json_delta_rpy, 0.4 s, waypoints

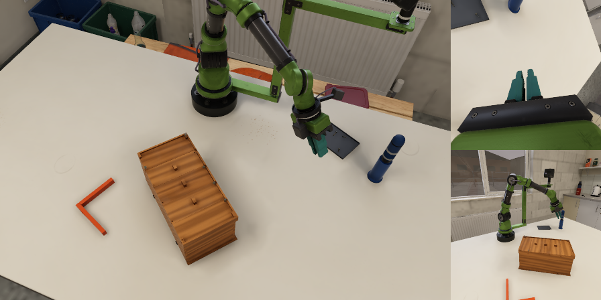R 250 408 218, 9 45 -89, 54 73 42, 10. Camera 871 370 1014, -54 -20 -82, -36 93 1

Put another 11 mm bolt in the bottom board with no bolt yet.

{"arm": {"position": {"x": -95.5, "y": 49.6, "z": -31.9}, "rotation": {"roll": -13.0, "pitch": -2.6, "yaw": 12.5}}}
